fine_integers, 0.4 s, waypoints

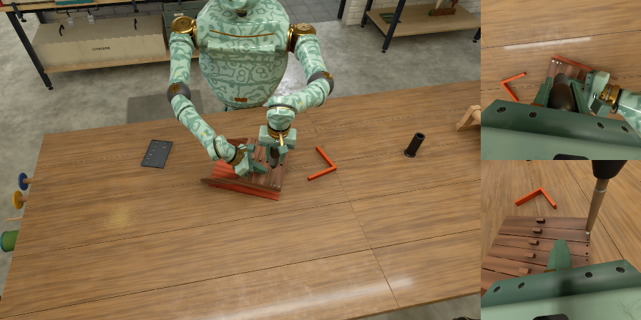R 598 127 93, -13 76 -64, 98 17 1, 0. L 649 161 230, 0 0 -100, -4 -100 0, 34. Base. Camera 1370 120 1068, -64 -6 -77, -10 99 0
59783,12658,9345,-15265,-18228,-7194,0,64911,16100,23036,31370,-613,-23,3399,0,0,0

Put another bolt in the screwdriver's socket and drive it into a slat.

58883,8046,12660,-15330,-18286,-7127,329,64981,16233,25725,31374,-613,-25,0,0,-5,-6
